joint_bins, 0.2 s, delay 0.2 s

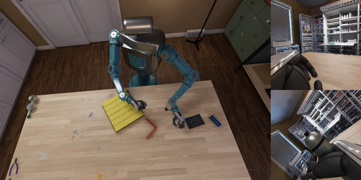R joints 68 -13 -63 42 139 -38 -6, 514 268 201, -55 83 1, 83 55 0, 0, tips 35 63 103, 20 37 69, 6 36 68. L joints 16 64 -27 98 -17 -63 142, 550 562 61, 74 16 -66, -12 -93 -35, 3, tips 18 -34 107, 18 -60 107, 6 -44 74. Torso joints 232. Base. Camera 850 386 1157, -38 -25 -89, -44 90 -6

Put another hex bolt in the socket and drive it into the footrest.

128 127 128 127 128 128 128 0 128 128 128 128 128 128 128 128 128 133 143 137 124 185 101 103 8 128 128 128 128 128 128 128 128 128 128 128 128 128
